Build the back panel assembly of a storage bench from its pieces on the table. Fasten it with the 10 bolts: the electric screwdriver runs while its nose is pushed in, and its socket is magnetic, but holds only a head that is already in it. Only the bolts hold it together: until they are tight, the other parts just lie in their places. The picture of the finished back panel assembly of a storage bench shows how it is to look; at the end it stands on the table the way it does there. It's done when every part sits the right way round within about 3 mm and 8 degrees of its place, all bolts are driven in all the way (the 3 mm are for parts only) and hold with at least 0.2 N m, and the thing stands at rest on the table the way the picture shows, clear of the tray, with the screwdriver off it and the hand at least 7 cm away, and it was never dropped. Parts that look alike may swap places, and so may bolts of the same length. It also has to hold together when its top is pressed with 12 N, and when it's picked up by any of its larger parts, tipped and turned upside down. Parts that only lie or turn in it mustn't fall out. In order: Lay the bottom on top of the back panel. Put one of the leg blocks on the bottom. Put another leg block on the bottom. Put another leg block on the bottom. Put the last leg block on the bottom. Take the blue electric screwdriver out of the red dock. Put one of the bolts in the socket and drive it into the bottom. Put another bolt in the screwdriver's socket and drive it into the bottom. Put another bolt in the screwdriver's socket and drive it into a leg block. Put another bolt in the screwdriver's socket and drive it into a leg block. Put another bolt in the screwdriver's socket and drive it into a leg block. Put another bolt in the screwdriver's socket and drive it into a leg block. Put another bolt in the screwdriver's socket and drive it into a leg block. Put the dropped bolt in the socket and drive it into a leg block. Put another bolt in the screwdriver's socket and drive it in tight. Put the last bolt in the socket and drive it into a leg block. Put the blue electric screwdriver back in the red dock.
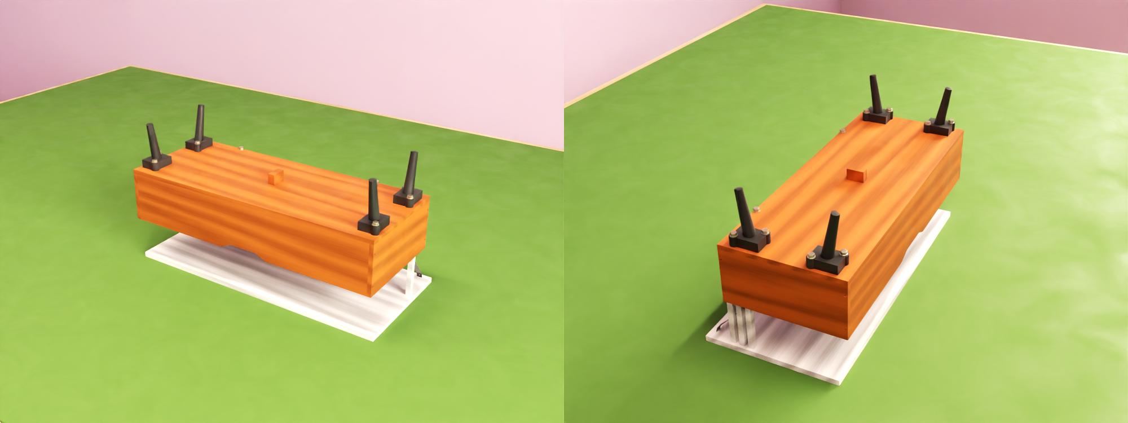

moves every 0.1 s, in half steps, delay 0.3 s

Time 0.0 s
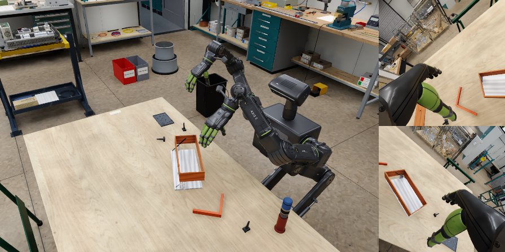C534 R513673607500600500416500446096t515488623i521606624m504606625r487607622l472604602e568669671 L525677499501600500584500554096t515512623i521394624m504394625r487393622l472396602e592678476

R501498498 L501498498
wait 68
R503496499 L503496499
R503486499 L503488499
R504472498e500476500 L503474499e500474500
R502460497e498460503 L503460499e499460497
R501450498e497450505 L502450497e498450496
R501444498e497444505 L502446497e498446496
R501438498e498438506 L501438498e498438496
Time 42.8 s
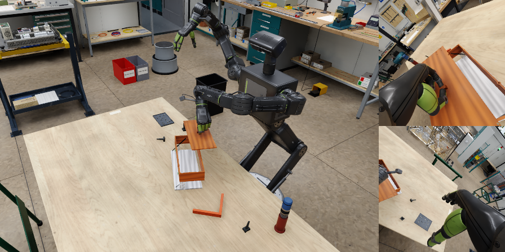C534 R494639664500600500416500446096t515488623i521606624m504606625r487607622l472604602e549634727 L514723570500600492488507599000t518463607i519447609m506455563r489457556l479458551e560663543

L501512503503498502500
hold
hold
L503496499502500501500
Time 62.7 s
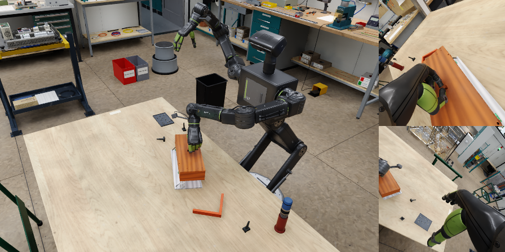C534 R494639663500600500416500446096t515488623i521606624m504606625r487607622l472604602e549634728 L502740552495600503492497600000t518462607i519448609m506455563r489457556l479458551e563674533

L502498501
hold
L502498501
Lt503478484i505520483
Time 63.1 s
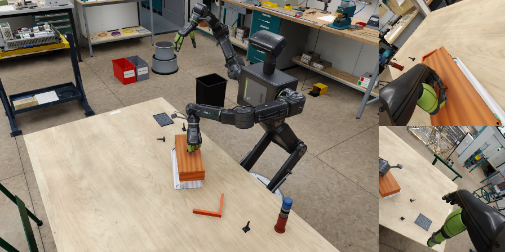C534 R494639663500600500416500446096t515488623i521606624m504606625r487607622l472604602e549634728 L501740552496600503492497600000t518462607i519448609m506455563r489457556l479458551e563674534

Lt501490494i502510494
Lt500501500i500499500
Lt500503500i500497500
Lt500505500i499495500
Lt499514499i498484499m500501504r500501504l500501503
Lt499510499i498487499m500501506r501502506l500503505
Lt499506499i499491499m500500506r501503507l500503506
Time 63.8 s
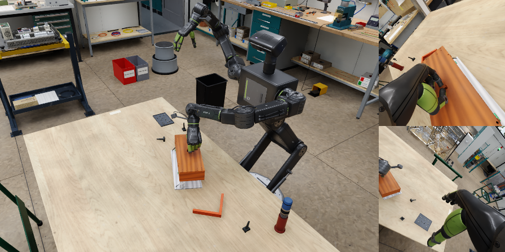C534 R494639663500600500416500446096t515488623i521606624m504606625r487607622l472604602e549634728 L501740553496600503492497600000t518463607i519446609m506455563r489457556l479458551e563675534

Li500498500m500500506r500501505l500501505
Lt500499500m500500505r500500504l500500504
Lm500501504
Li500501500
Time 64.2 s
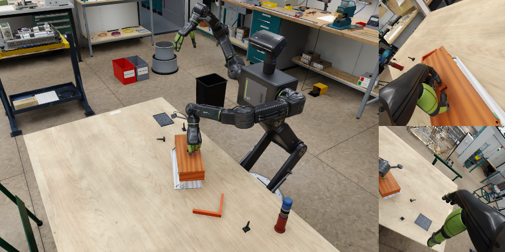C534 R494639663500600500416500446096t515488623i521606624m504606625r487607622l472604602e549634728 L501740553496600503492497600014t517474606i517433608m506456569r490460563l479461556e563675534

Lm500500501l500500501
Lm500500501
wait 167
L503496499
L503482499
L504462498t499504500i499496500
L514456483500498500500
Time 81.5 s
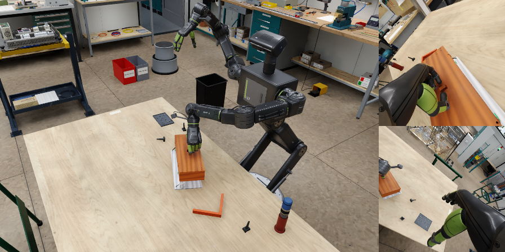C534 R494639663500600500416500446096t515488623i521606624m504606625r487607622l472604602e549634728 L501740553496600503492497600012t517473606i517434608m506457574r490459566l479461560e563675534

L526460460499494502500e523470467
L541472436500492504500
L552486419500490504500
L557498411499488502500
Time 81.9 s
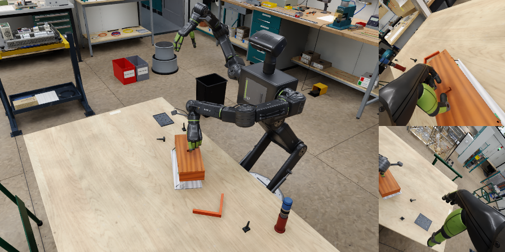C534 R494639664500600500416500446096t515488623i521606624m504606625r487607622l472604602e549634728 L503733550495600502491497600017t517476606i517430608m506457574r490459566l479461560e566669530

L559508412499488502500e559498438
L558510414498488503500
L558510414498488503500
L561512413498488503500e566500452
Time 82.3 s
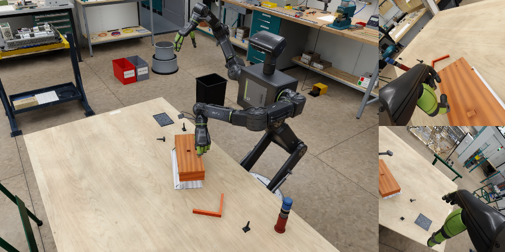C534 R494639663500600500416500446096t515488623i521606624m504606625r487607622l472604602e549634728 L512731535493600501484497599018t517476606i517430608m506457574r490459566l479461560e575668519

L561510413498488503500
L561512413498490503500
L561516413499490502500
L559518412498488503500e569506471
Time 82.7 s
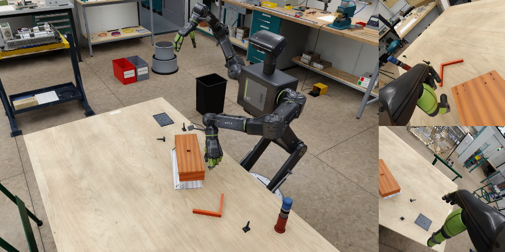C534 R494639663500600500416500446096t515488623i521606624m504606625r487607622l472604602e549634728 L527734513489599499474498597018t517476606i517430608m506457574r490459566l479461560e594668504

L557518415498488503500
L555520414498488503500
L554524416498488503500
L553524418498490503500e553508489
